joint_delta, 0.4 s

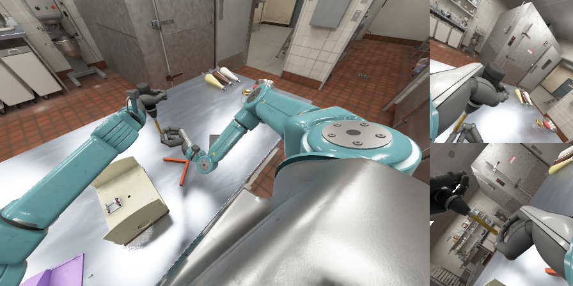R joints 75 47 -124 103 -55 -81 -129, 545 -207 211, 72 68 18, 68 -73 2, 0, tips 18 41 106, 19 53 108, 7 45 64. L joints 74 -6 -75 76 9 -32 135, 544 -268 359, 4 -97 -23, -100 -3 -4, 0, tips 15 -43 123, 21 -48 125, 5 -40 122. Torso joints 319. Base. Head -48 48. Camera 117 -58 612, 45 -49 -75, -74 -67 0

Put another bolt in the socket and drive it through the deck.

Rt501504498i501497499m500500501 L527510465509492498552500t512468482i496534476m501507494 B500500500
